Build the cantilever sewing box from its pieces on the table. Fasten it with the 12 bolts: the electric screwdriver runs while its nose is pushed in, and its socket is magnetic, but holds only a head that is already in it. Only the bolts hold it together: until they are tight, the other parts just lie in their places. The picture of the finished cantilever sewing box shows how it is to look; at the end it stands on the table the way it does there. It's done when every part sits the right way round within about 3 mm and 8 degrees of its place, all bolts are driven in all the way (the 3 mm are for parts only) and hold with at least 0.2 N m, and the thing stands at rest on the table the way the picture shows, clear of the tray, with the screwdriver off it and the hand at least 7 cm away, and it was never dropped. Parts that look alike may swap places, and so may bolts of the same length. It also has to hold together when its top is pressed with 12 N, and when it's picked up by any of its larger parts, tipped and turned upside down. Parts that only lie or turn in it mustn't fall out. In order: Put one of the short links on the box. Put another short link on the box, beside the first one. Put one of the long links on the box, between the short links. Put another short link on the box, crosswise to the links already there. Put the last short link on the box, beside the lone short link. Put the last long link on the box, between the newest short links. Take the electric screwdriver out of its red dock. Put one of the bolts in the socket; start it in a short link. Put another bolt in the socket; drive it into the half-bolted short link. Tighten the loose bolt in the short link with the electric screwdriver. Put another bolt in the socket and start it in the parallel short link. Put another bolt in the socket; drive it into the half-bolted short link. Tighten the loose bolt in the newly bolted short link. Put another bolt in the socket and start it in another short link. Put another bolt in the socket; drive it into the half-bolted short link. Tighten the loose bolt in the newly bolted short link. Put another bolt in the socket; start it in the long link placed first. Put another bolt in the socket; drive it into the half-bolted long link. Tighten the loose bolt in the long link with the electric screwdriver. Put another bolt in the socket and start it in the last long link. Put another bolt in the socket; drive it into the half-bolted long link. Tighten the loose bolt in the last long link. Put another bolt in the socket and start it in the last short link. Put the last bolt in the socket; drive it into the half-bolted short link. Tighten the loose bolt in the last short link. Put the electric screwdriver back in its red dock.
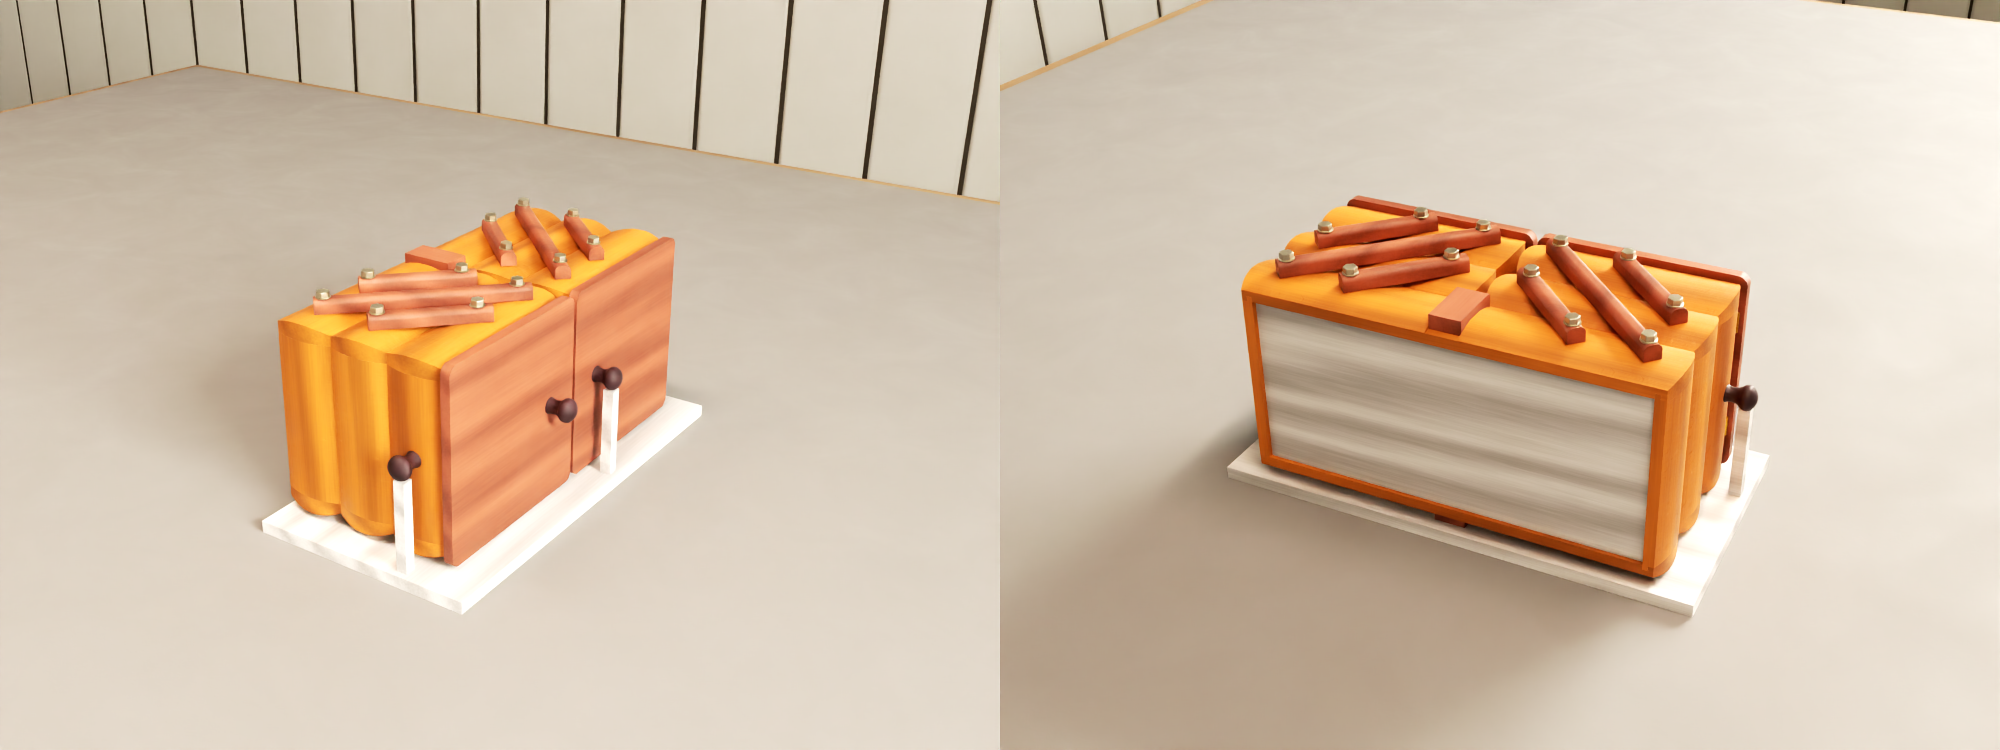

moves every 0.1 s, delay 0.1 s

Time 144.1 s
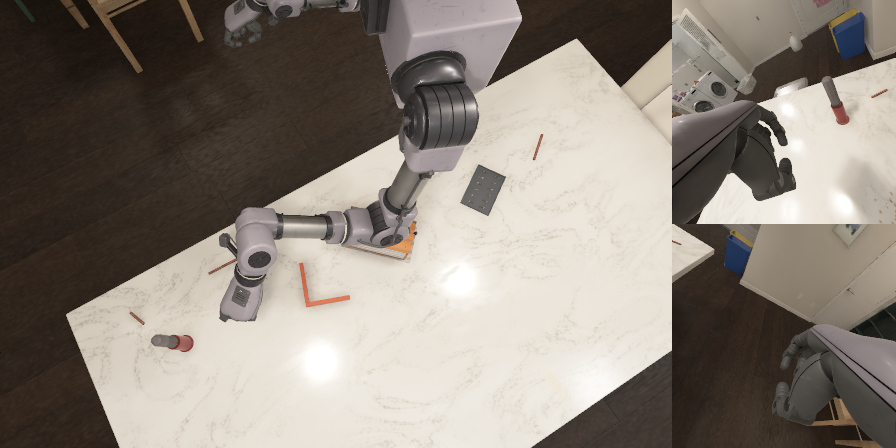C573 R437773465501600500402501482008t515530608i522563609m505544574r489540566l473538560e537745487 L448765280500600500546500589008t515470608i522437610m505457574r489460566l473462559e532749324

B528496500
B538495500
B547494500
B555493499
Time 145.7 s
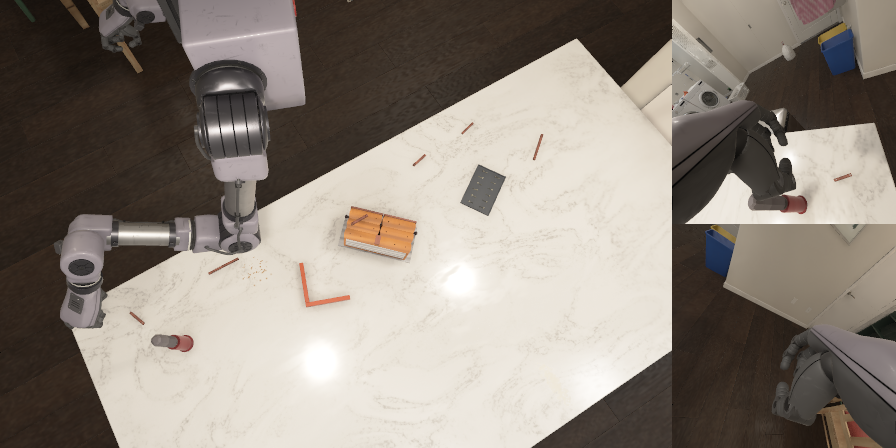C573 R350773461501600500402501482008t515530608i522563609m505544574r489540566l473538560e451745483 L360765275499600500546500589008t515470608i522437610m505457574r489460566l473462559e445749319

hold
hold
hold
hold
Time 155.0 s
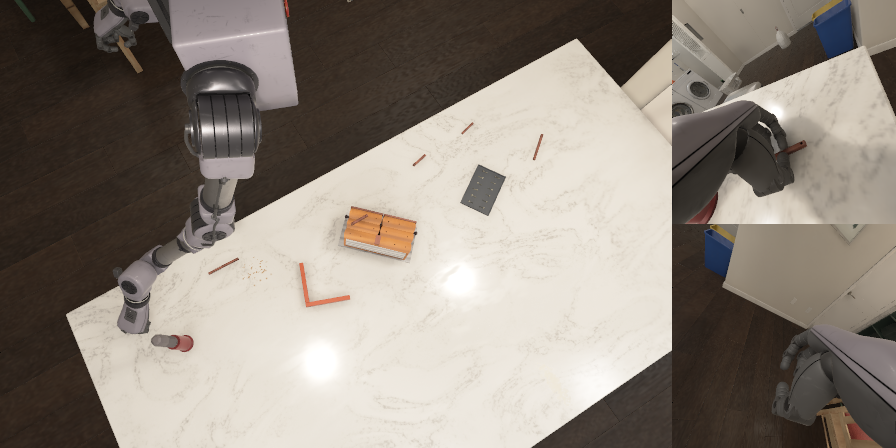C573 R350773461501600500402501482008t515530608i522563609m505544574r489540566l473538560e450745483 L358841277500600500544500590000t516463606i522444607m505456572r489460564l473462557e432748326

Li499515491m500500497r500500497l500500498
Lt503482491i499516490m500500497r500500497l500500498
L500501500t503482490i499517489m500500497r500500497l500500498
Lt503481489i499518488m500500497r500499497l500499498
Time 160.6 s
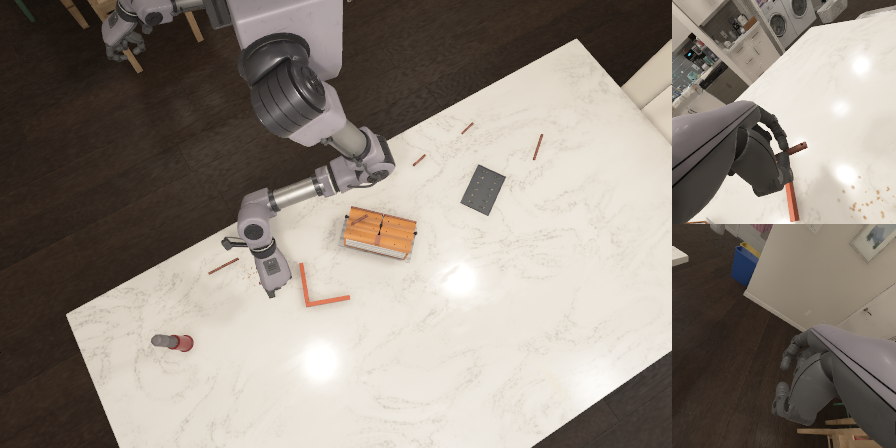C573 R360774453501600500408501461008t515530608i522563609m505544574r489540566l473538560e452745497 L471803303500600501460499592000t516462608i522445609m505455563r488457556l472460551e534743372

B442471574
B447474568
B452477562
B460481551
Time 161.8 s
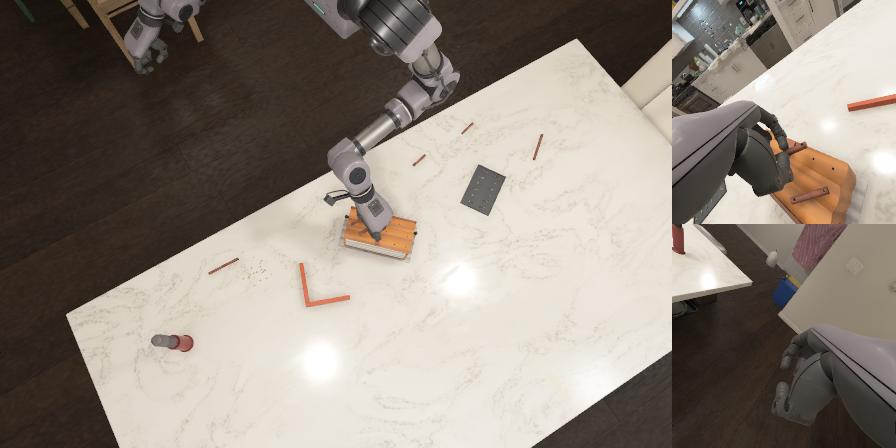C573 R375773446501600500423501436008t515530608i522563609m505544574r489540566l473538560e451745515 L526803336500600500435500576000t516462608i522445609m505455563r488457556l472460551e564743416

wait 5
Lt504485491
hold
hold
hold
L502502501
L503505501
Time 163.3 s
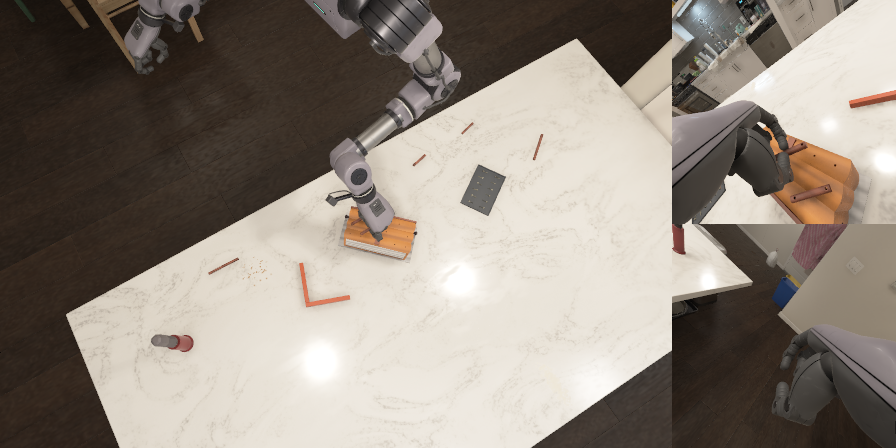C573 R375773446501600500423501436008t515530608i522563609m505544574r489540566l473538560e451745515 L527807337500600500434500575000t516462608i522445609m505455563r488457556l472460551e564742417

L500508500
L500504499
hold
hold
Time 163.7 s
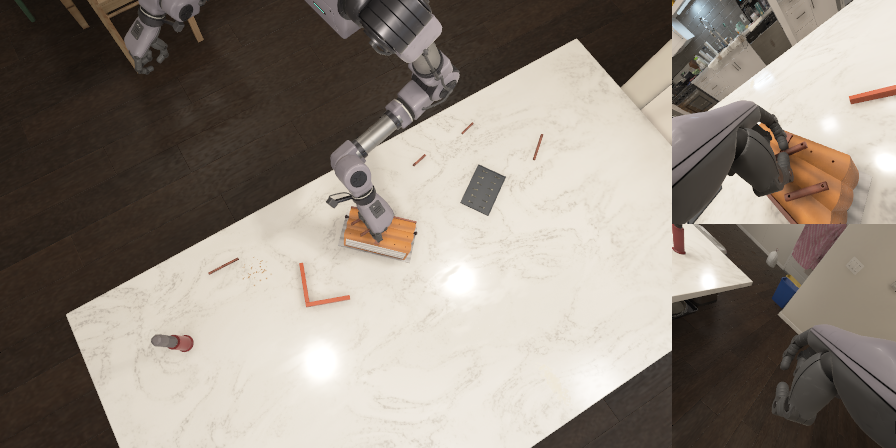C573 R375773446501600500423501436008t515530608i522563609m505544574r489540566l473538560e451745515 L527810337500600500434500575000t516462608i522445609m505455563r488457556l472460551e564743416

L500500500
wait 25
Li499515488
hold
hold
hold
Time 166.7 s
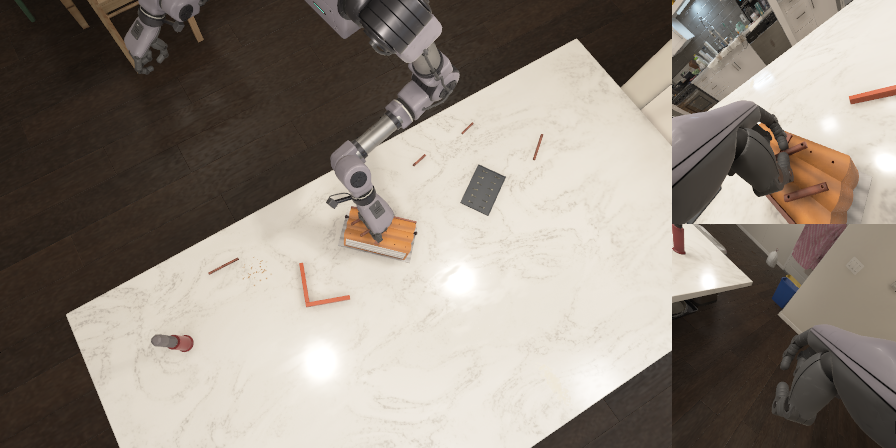C573 R375773446501600500423501436008t515530608i522563609m505544574r489540566l473538560e451745515 L527810337500600500434500575000t516462608i522445609m505455563r488457556l472460551e564743416

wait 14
L499502501
L498505501
L498508501499500501500
L499509501
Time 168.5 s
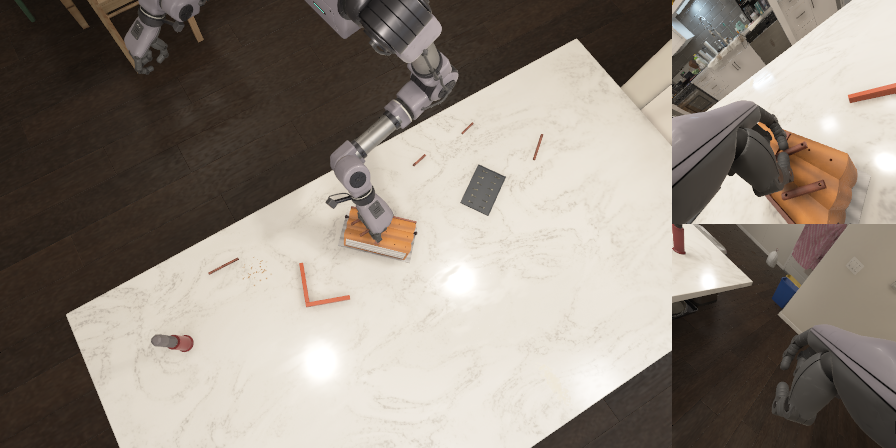C573 R375773446501600500423501436008t515530608i522563609m505544574r489540566l473538560e451745515 L526811337499600500434500575000t516462608i522445609m505455563r488457556l472460551e563743417

L500507501
L499505500
L500504500
L501503501t504487493i499513491
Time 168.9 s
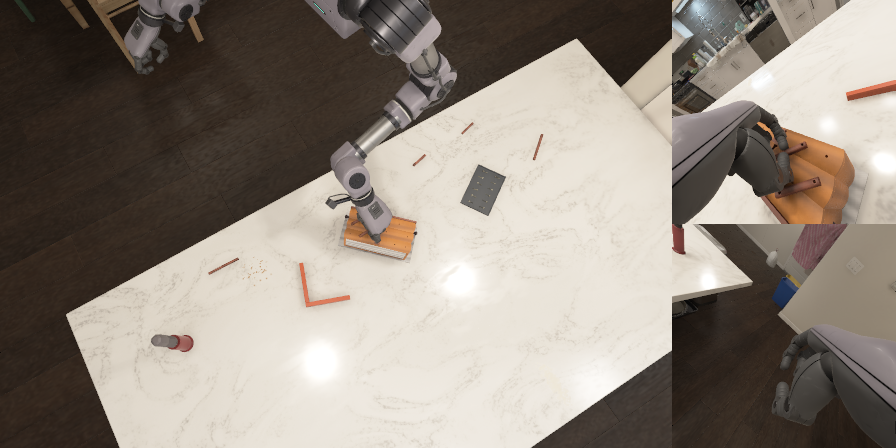C573 R375773446501600500423501436008t515530608i522563609m505544574r489540566l473538560e451745515 L526814337499600499434500575000t516462608i522445609m505455563r488457556l472460551e562743417

Lt502494497i500506496
Lt500501500i500499500
hold
L500501500t500502500i500499500
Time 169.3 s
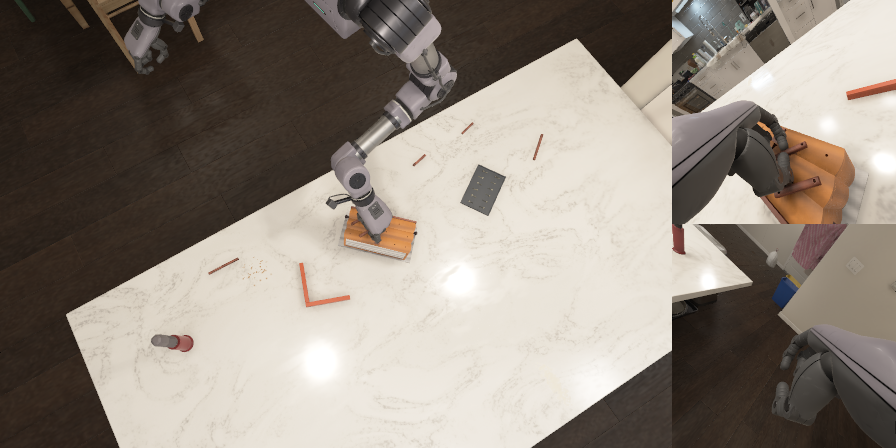C573 R375773446501600500423501436008t515530608i522563609m505544574r489540566l473538560e451745515 L526814337499600499434500575000t516462608i522445608m505455563r488457556l472460551e562743417

Li500498500
Lt500503500i500497500
Lm500500501r500501501l500500501
Li500498501m500501505r500502505l500501504
Lt500501501m500501506r500501505l501503505
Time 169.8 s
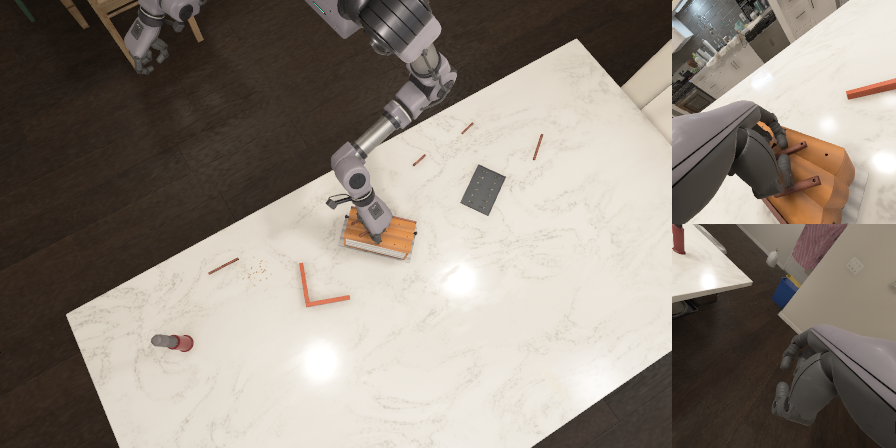C573 R375773446501600500423501436008t515530608i522563609m505544574r489540566l473538560e451745515 L526814337499600499434500575002t516465608i522441608m505455563r488458557l472460551e562743417

L500499500m500500506r500501505l501502506
L500495501m500500506r500501505
L501490501t500501500i500499500l500500503
L503484502t500502500i500498500m500501503r500501503
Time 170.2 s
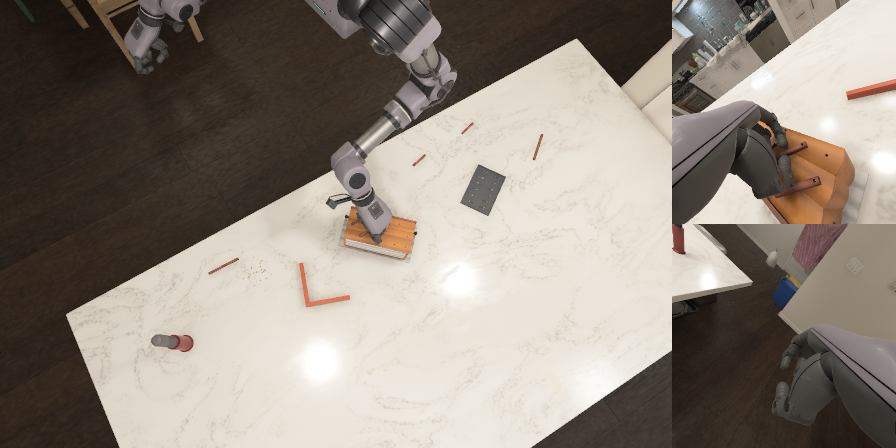C573 R375773446501600500423501436008t515530608i522563609m505544574r489540566l473538560e451745515 L526813338499600499434500575003t516466609i522441609m505456572r489459564l473462558e563743417

L506478502t500501500i500499500m500500502
L507479503t500502500i500499500
L506484503i500499500
L503491502
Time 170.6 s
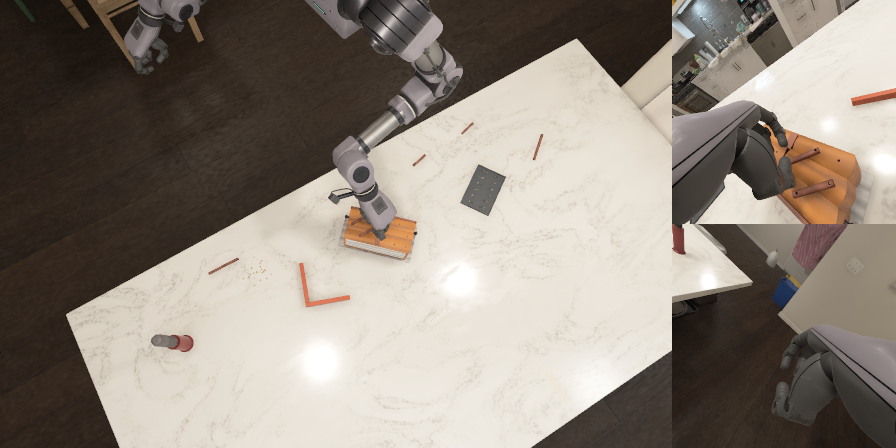C573 R375773446501600500423501436008t515530608i522563609m505544574r489540566l473538560e451745515 L528806338499600499434500575005t516468608i522439609m505456574r489460566l473463559e566741418

hold
hold
hold
hold
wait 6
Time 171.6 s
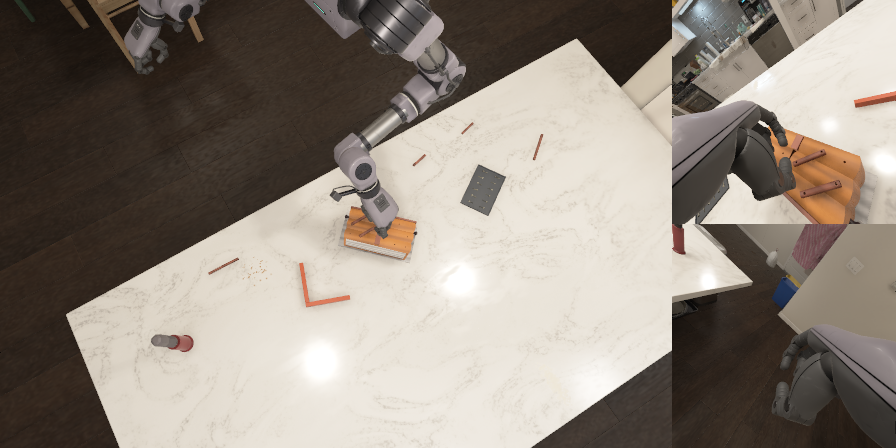C573 R375773446501600500423501436008t515530608i522563609m505544574r489540566l473538560e451745515 L529804339499600499434500575006t516469608i522438609m505456574r489460566l473463559e567740419

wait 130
B499501504
B495503513
B490506524
B486508535
B482510545
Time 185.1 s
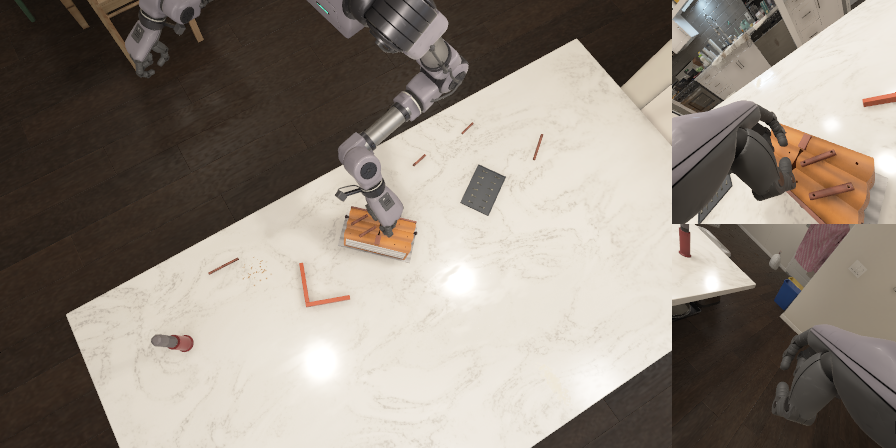C573 R377773442501600500426501433008t515530608i522563609m505544574r489540566l473538560e451745513 L534804340499600499431500573006t516469608i522438609m505456574r489460566l473463559e570740421

B478512555
B475514562
B473515568
B470516575
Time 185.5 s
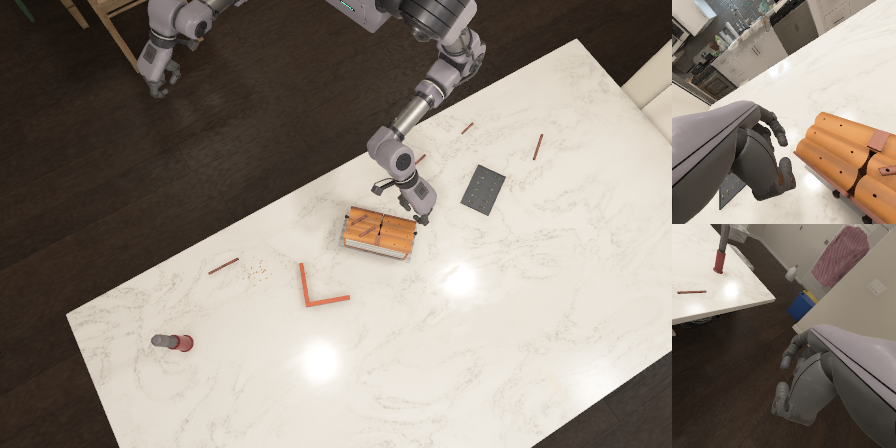C573 R391773423500600501438501421008t515530608i522563609m505544574r489540566l473538560e451745505 L564804350499600499420500560006t516469608i522438609m505456574r489460566l473463559e586740439

B468517579
B467517582
B466518584
B466517583
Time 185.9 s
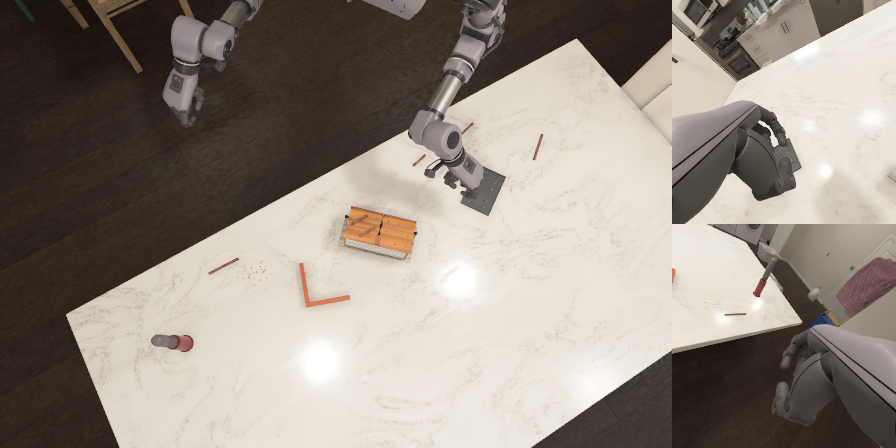C573 R410773405500600501455501411008t515530608i522563609m505544574r489540566l473538560e452745498 L594804368499600499409499542006t516469608i522438609m505456574r489460566l473463559e597740456

B467517580
B469516577
B471516572
B474514566
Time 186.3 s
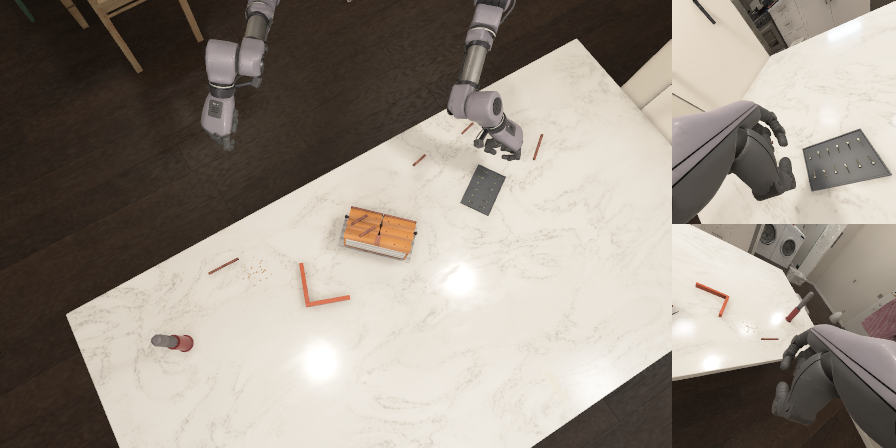C573 R436774389500600501477501403008t515530608i522563609m505544574r489540566l473538560e456745489 L624804395499600499402499520006t516469608i522438609m505456574r489460566l473463559e606740482

B478512557
B481511550
B485509538
B489507528
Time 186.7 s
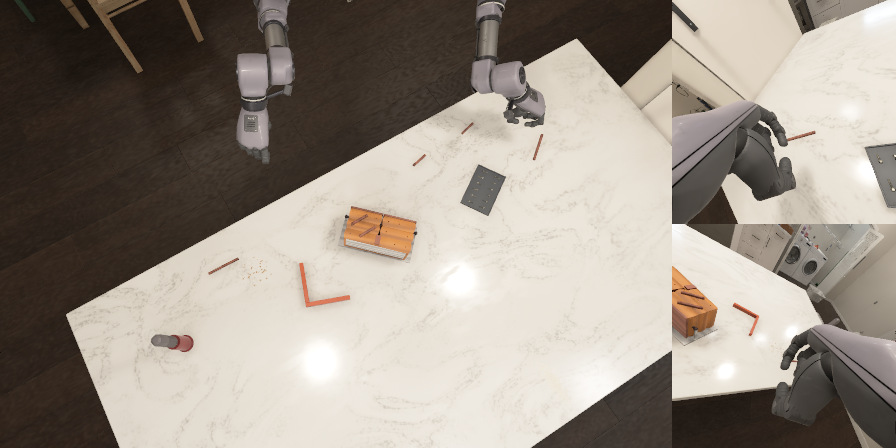C573 R460774380500600501496501400008t515530608i522563609m505544574r489540566l473538560e460745482 L642804422499600499400499501006t516469608i522438609m505456574r489460566l473463559e609740505

B493504517
hold
hold
hold
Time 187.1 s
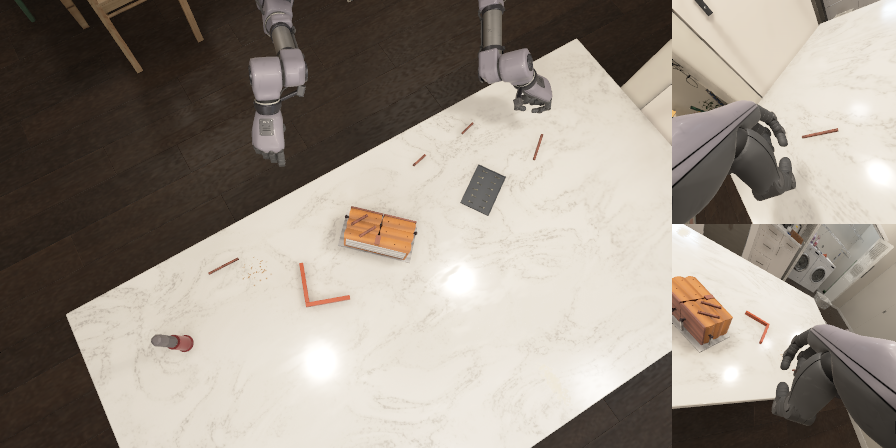C573 R465773379500600501500501400008t515530608i522563609m505544574r489540566l473538560e461745481 L646804429500600499400500497006t516469608i522438609m505456574r489460566l473463559e609740509

hold
hold
hold
hold
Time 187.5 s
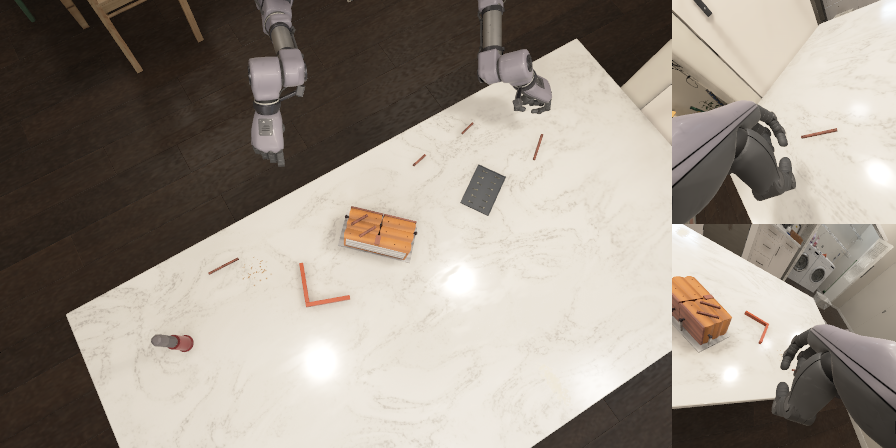C573 R465773379500600501500501400008t515530608i522563609m505544574r489540566l473538560e461745481 L646804428500600499400500497006t516469608i522438609m505456574r489460566l473463559e609740509

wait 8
L503503500500501500500
L507507499500502500500
L515513498500504500500
L523519497500505500500i500499500
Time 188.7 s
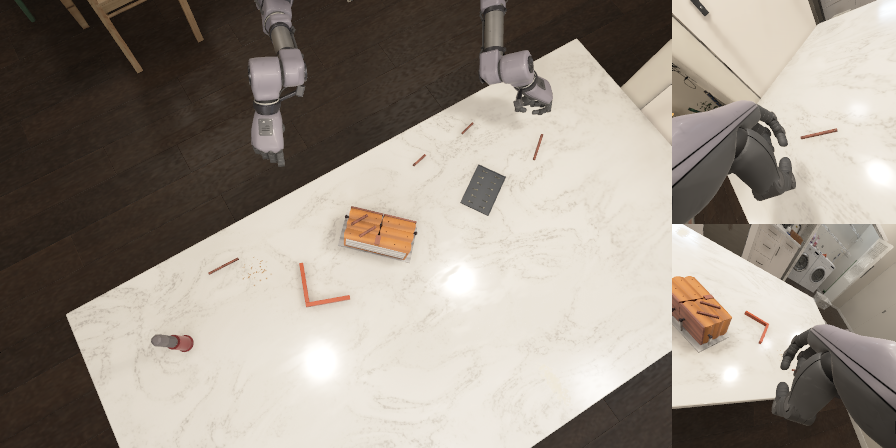C573 R465773379500600501500501400008t515530608i522563609m505544574r489540566l473538560e461745481 L649807428500600499400500500006t516469608i522438609m505456574r489460566l473463559e613740509

L527523498500507500500
L529526498500508500500t500501500
L530528499500508500500
L531527498500508500500
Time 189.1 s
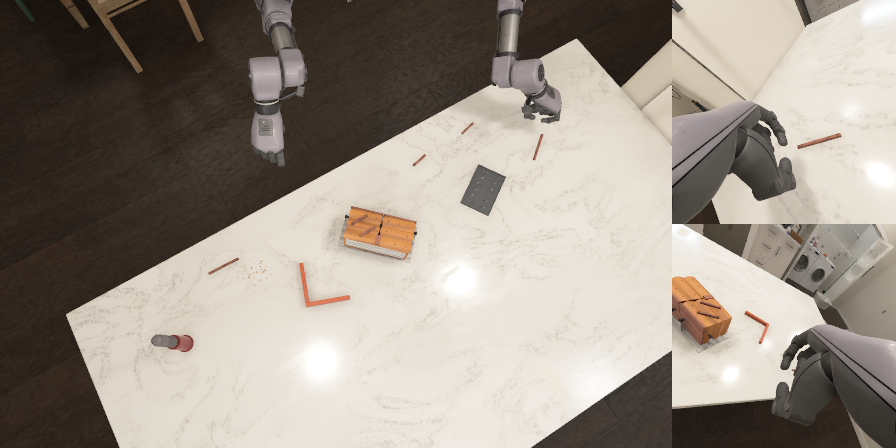C573 R465773379500600501500501400008t515530608i522563609m505544574r489540566l473538560e461745481 L659816427499600499400499509007t515469608i522438609m505456574r489460566l473463559e623739507

L531525498501508500500
L528522497500507499500
L520517497500505499500
L513511499500503500500
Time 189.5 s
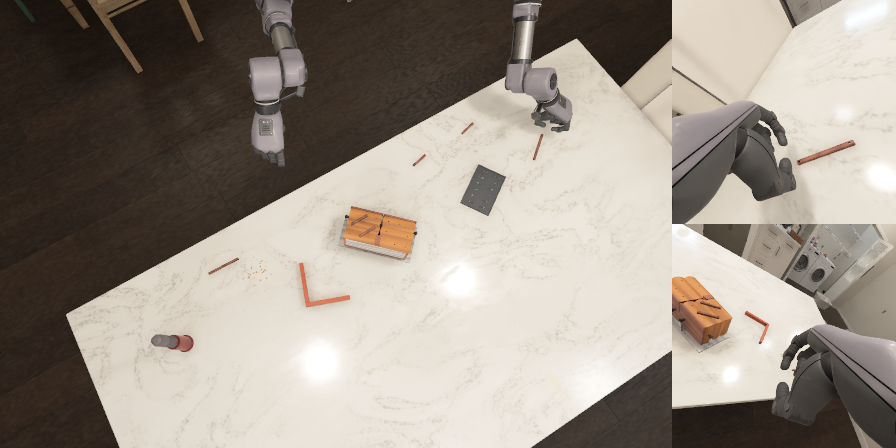C573 R465773379500600501500501400008t515530608i522563609m505544574r489540566l473538560e461745481 L672827426500600500402500520008t515470608i522437609m505456574r489460566l473463559e633738502

L507505500500502500500
hold
hold
hold
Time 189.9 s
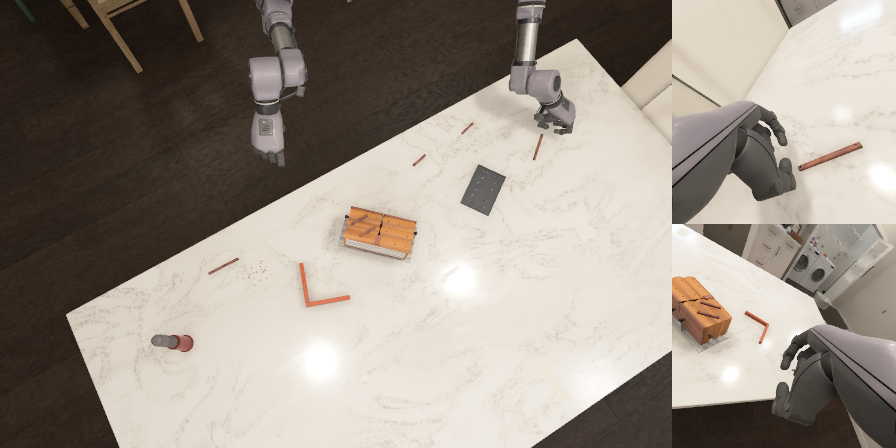C573 R465773379500600501500501400008t515530608i522563609m505544574r489540566l473538560e461745481 L674828426500600500402500522008t515470608i522437609m505456574r489460566l473463559e634738501

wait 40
L500501500
L499505500
L498510500
L495516500
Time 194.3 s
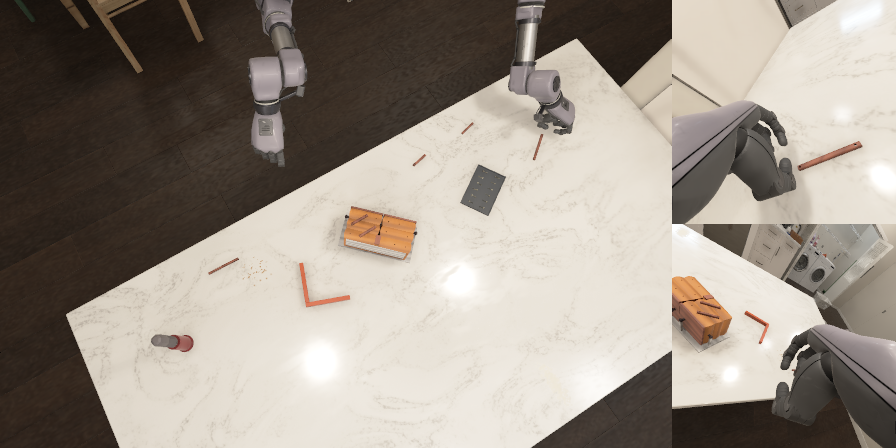C573 R465773379500600501500501400008t515530608i522563609m505544574r489540566l473538560e461745481 L673829426500600500402500522008t515470608i522437609m505456574r489460566l473463559e633739500

L494520500500499500500
L495520500
L498515500
L499512500
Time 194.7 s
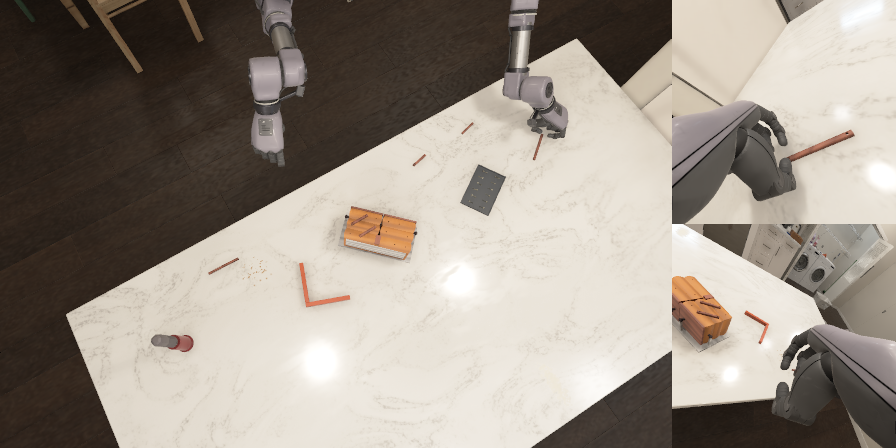C573 R465773379500600501500501400008t515530608i522563609m505544574r489540566l473538560e461745481 L672836426500600500402500521008t515470608i522437609m505456574r489460566l473463559e629742497

L500509500
L500507500
L501505500
hold
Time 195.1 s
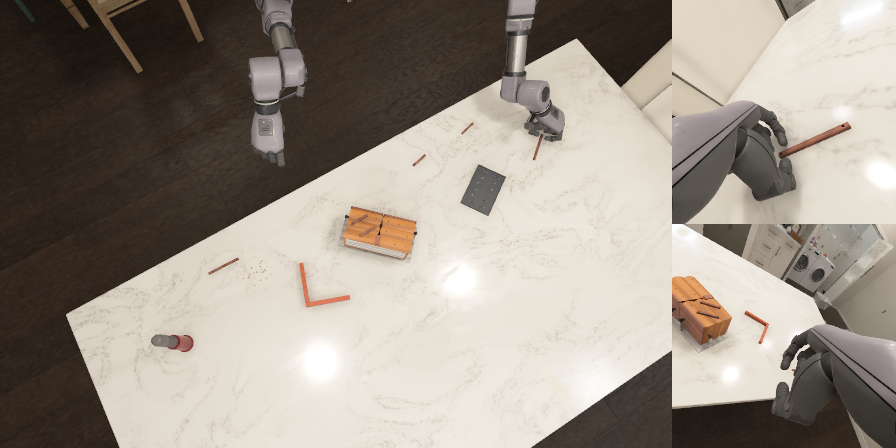C573 R465773379500600501500501400008t515530608i522563609m505544574r489540566l473538560e461745481 L671841426500600500402500521008t515470608i522438609m505456574r489460566l473463559e628743495

hold
Lt500499501i500501501
Lt500498500i500501500
L499502500t501490497i499508497m500500498r500500498l500500499
Lt502484493i499514492m500500497r500500497l500500497
Lt502484493i499514492m500500497
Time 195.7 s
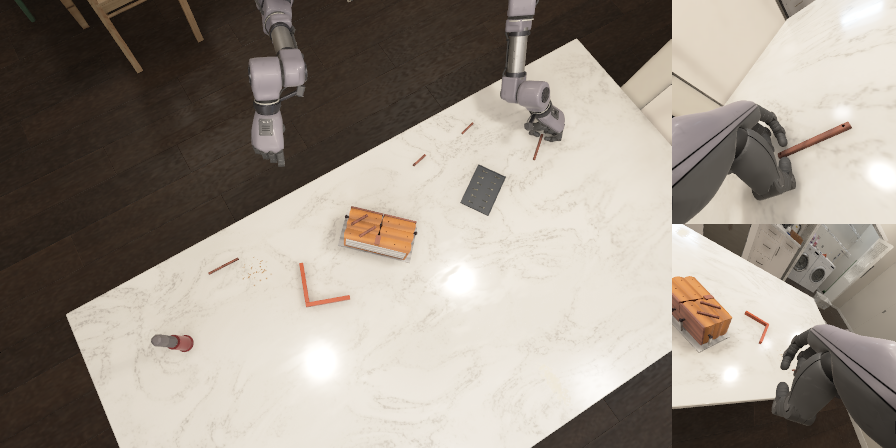C573 R465773379500600501500501400008t515530608i522563609m505544574r489540566l473538560e461745481 L671841426500600500402500521000t516464606i522443607m505456573r489460565l473463558e628744494

Lt501490496i499509496m500500497r500500497
Li499510495m500500497r500500497l500500498
Lt503484492i499514491m500500497l500500498
L500502500m500500497r500499497l500500498
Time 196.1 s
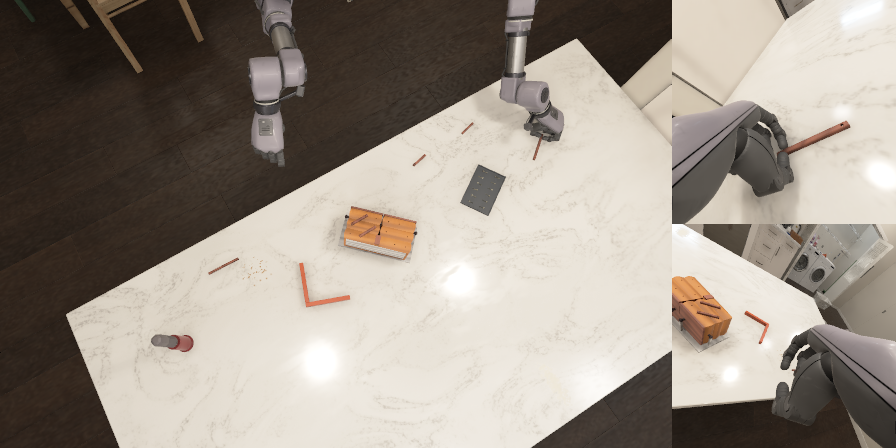C573 R465773379500600501500501400008t515530608i522563609m505544574r489540566l473538560e461745481 L671841426500600500402500521000t516462606i522444607m505456569r489460561l473462555e628744494

Lt503482490i499517489m500500497l500499498
Lm500500497r500499497l500499498
Lm500500497r500499498l500499498
Lm500500497r500499498
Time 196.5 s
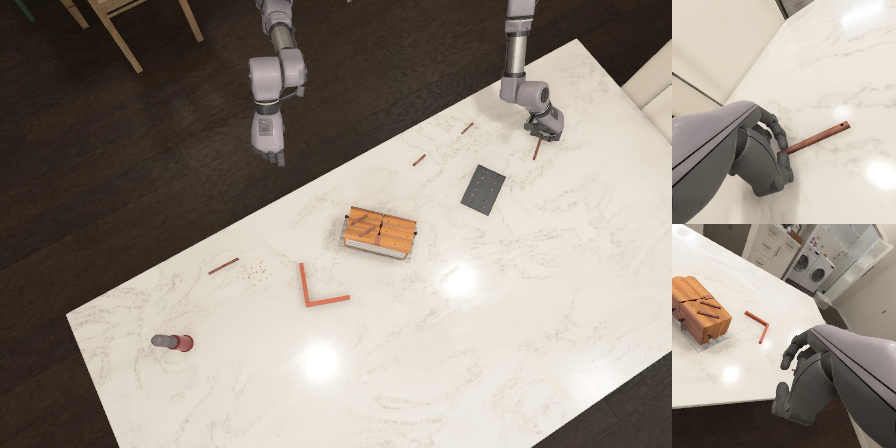C573 R465773379500600501500501400008t515530608i522563609m505544574r489540566l473538560e461745481 L671841426500600500402500521000t516462607i522444608m505456566r488459558l473462553e628744494

Lm500499498r500499499l500499499
Lr500499499
Ll500499499
Ll500499499
hold
hold
hold
Li499517488
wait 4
Li499517489
L500501500t503483491i499516490
L500499500
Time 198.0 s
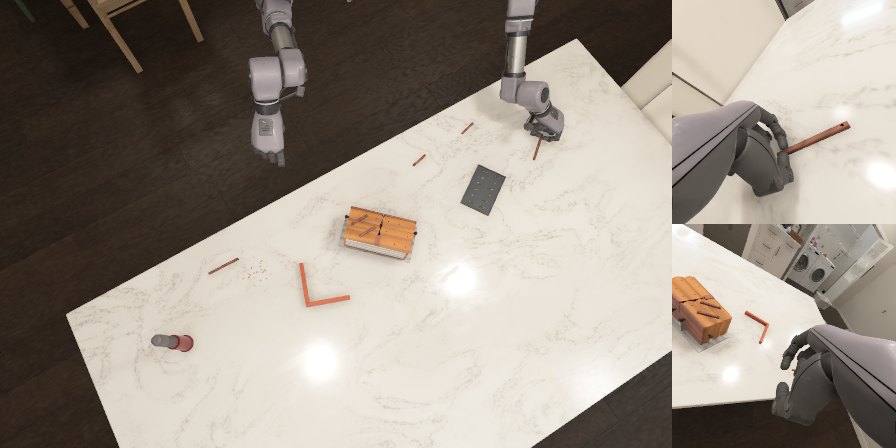C573 R465773379500600501500501400008t515530608i522563609m505544574r489540566l473538560e461745481 L671841426500600500402500521000t516462607i522444608m505455563r488457556l472460551e628744494

L500495499t503484491i499515490
L500490499
L499485497500503500500
L497482495500507500500
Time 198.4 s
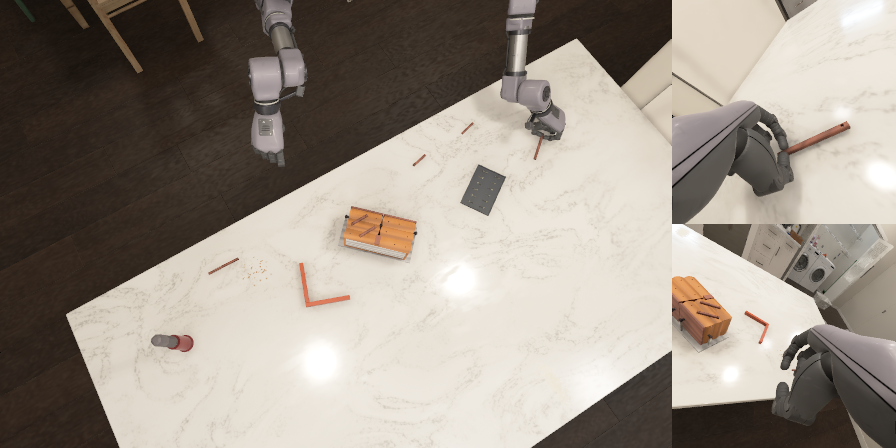C573 R465773379500600501500501400008t515530608i522563609m505544574r489540566l473538560e461745481 L671837425500600500403500523000t516462607i522444609m505455563r488457556l472460551e629742496

L494483490500512500500t502485491
L492486486500516500500
L490489483500520500500
L488490481500522500500
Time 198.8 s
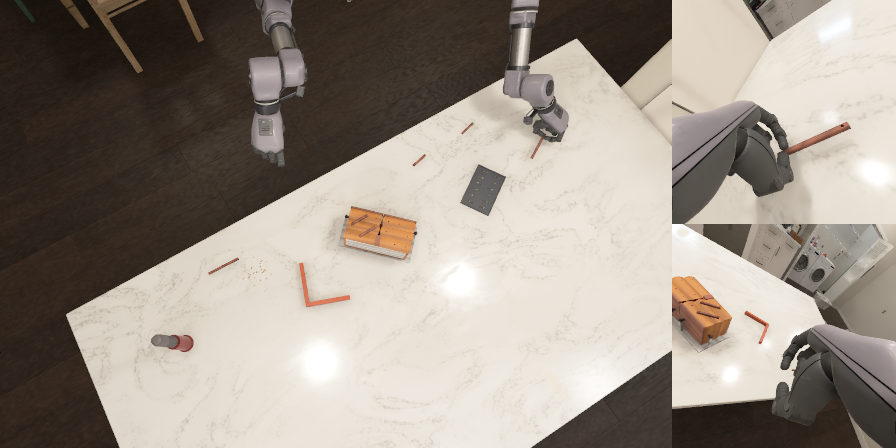C573 R465773379500600501500501400008t515530608i522563609m505544574r489540566l473538560e461745481 L668831421500600500408500540000t516462607i522444609m505455563r488457556l472460551e630741499

L488491481499523500500
L489491480499523500500
L490491481500523500500
L490490480500523501500
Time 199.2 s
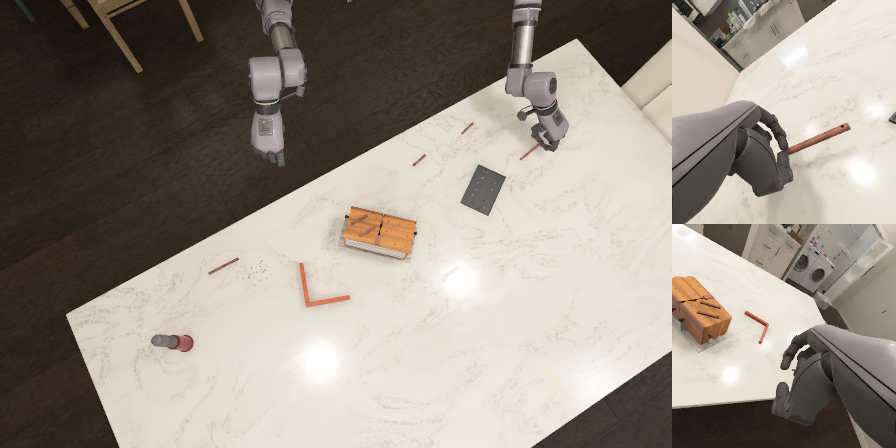C573 R465773379500600501500501400008t515530608i522563609m505544574r489540566l473538560e461745481 L663827412501600500429500570000t515462607i522445609m505455563r488457556l472460551e632739500

L489490479500523501500
L489490479500523500500
L488491479500523500500
L488491480500523500500
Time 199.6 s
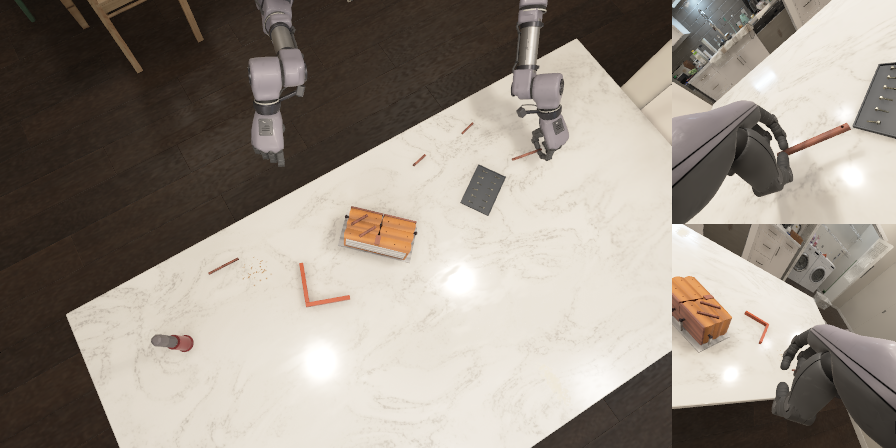C573 R465773379500600501500501400008t515530608i522563609m505544574r489540566l473538560e461745481 L659823404500600500452500588000t515462607i522445609m505455563r488457556l472460551e635739499

L488490480500523501500
L488490481500523501500
L489490481500523500500
L489491480500523500500
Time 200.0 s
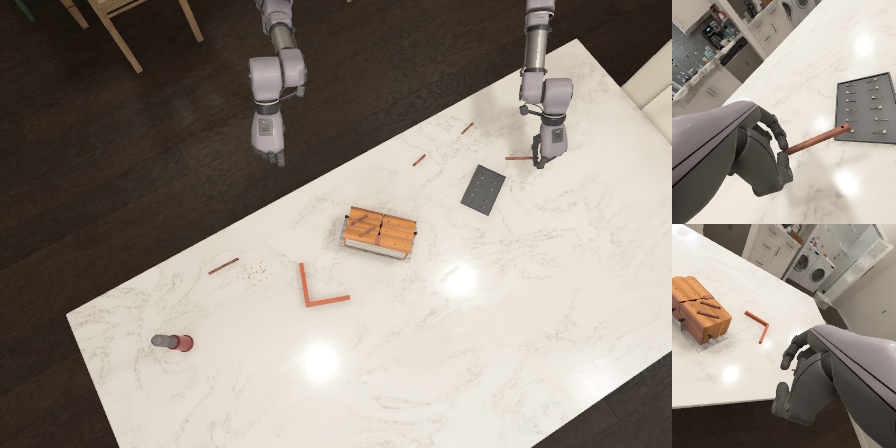C573 R465773379500600501500501400008t515530608i522563609m505544574r489540566l473538560e461745481 L653819395500600500487500599000t515462607i522445609m505455563r488457556l472460551e640739494

L489491480500523500500t503485492
L489491480500523500500
L489491480500523500500
L489491479500524501500
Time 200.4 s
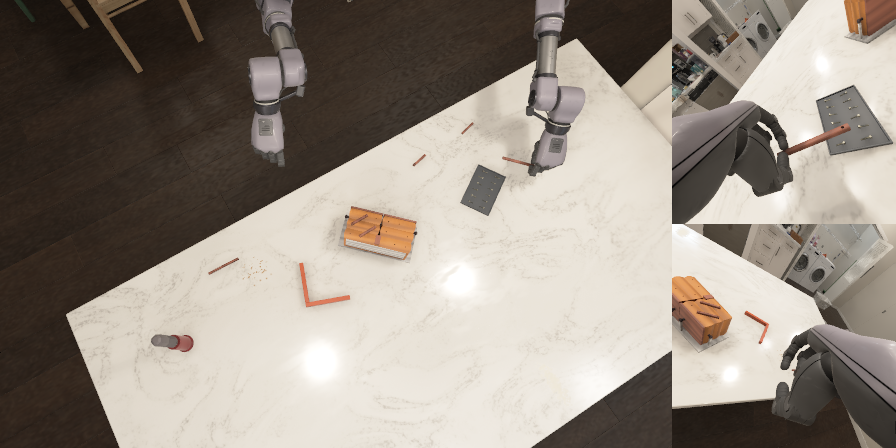C573 R465773379500600501500501400008t515530608i522563609m505544574r489540566l473538560e461745481 L648815387500600499520501598000t515461608i522445609m505455563r488457556l472460551e644739486

L489491480501524501500
L489492482501524500500
L489492482500523500500
L489491481500522501500
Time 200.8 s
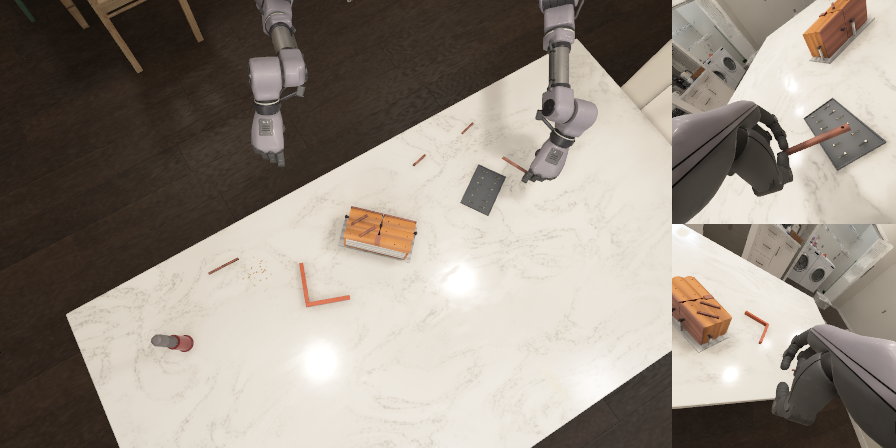C573 R465773379500600501500501400008t515530608i522563609m505544574r489540566l473538560e461745481 L643812379500600499552501586000t515461608i522445609m505455563r488457556l472460551e647740476

L488489479500523501500
L487490479501523500500
L486491478501523500500
L488491479500523500500t504485491
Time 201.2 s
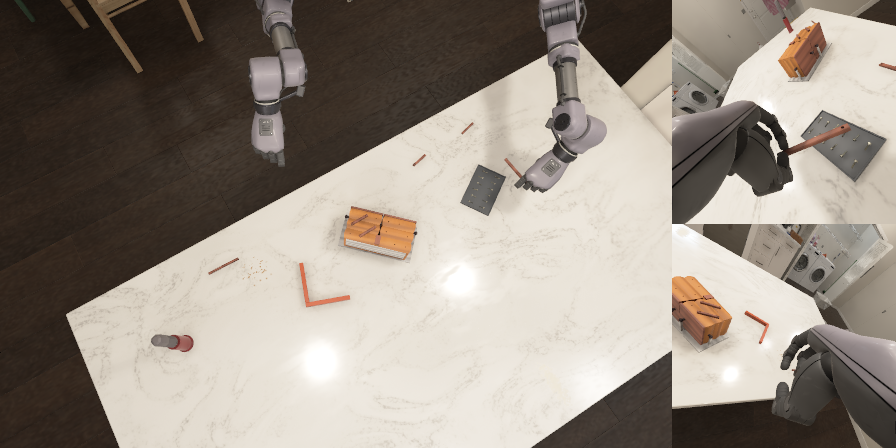C573 R465773379500600501500501400008t515530608i522563609m505544574r489540566l473538560e461745481 L638808371500600500577500564000t515461608i522445609m505455563r488457556l472460551e645742462

L489491479500523500500
L490491480501522500500
L488492480501523500500
L488492480500523500500
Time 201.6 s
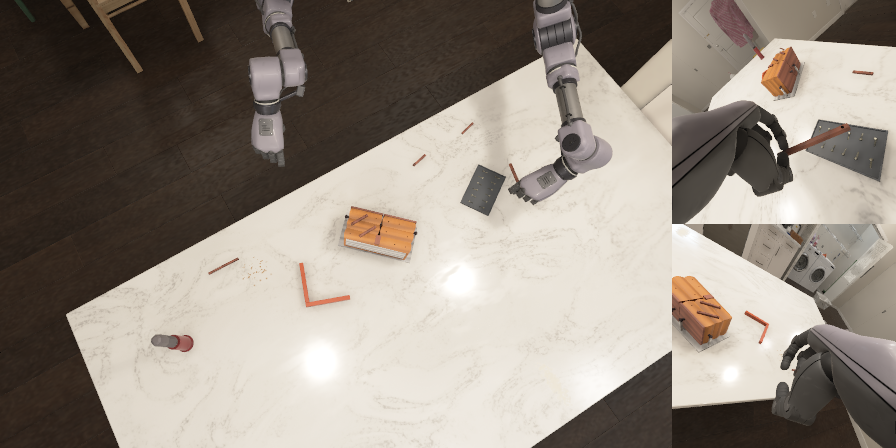C573 R465773379500600501500501400008t515530608i522563609m505544574r489540566l473538560e461745481 L634804362500600499594500535000t515461608i522445609m505455563r488457556l472460551e639742445

L489492481500521500500
L491493483501519500500
L493493487501515500500
L495495491500510500500
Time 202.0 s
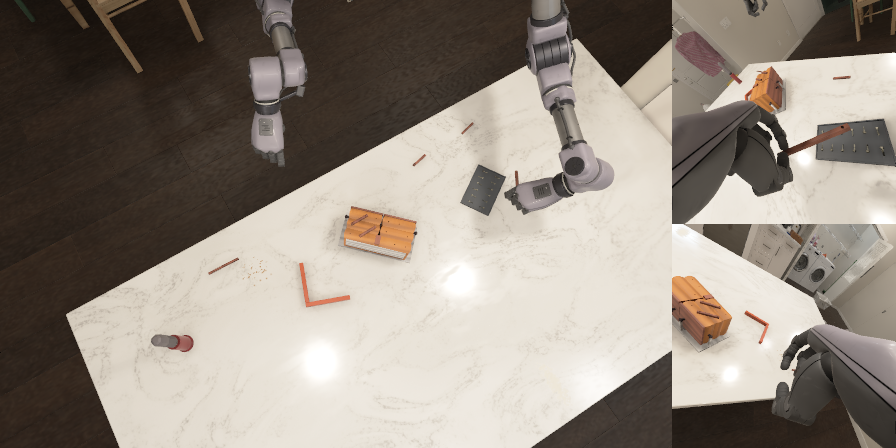C573 R465773379500600501500501400008t515530608i522563609m505544574r489540566l473538560e461745481 L630802356499600500600501510000t515461608i522445609m505455563r488457556l472460551e634741432

L497497496500505499500
hold
hold
L501500501500500500500
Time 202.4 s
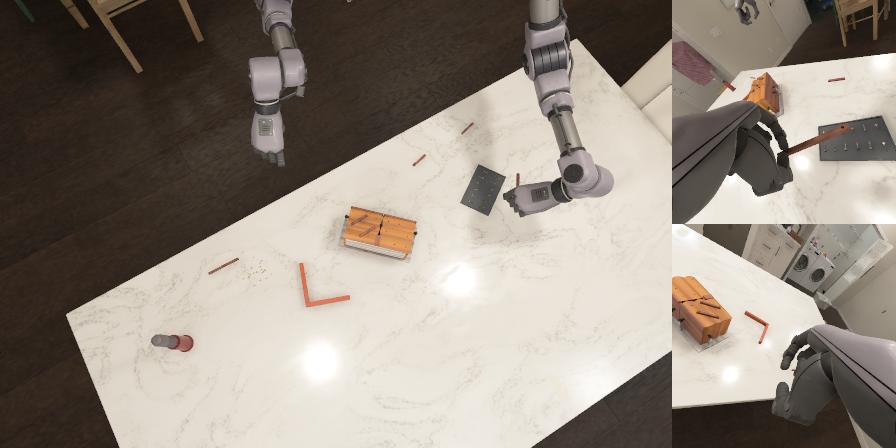C573 R465773379500600501500501400008t515530608i522563609m505544574r489540566l473538560e461745481 L629800354500600500600500503000t515461608i522445609m505455563r488457556l472460551e631739427

hold
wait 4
B500500498
B500500492
B500501482
